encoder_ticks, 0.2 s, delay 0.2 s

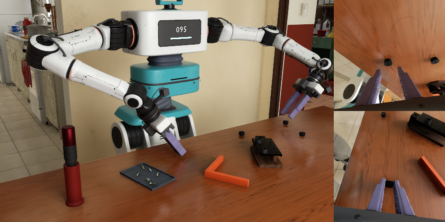R joints 78 70 -111 122 -85 35 -44, 350 -156 25, 7 59 -80, 99 -12 0, 22. L joints 64 79 -87 73 -52 87 -123, 345 437 48, -19 -61 -77, 96 -30 0, 44. Torso joints 331. Base. Camera 1196 -792 480, -79 55 -29, 57 82 0
2937,2844,788,3433,1082,2448,1553,22,2780,2949,1053,2877,1457,3032,651,44,331,0,0,2048

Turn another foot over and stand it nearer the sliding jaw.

3066,2590,765,3456,876,2777,2000,16,2784,2951,1055,2880,1456,3036,655,44,329,0,0,2048
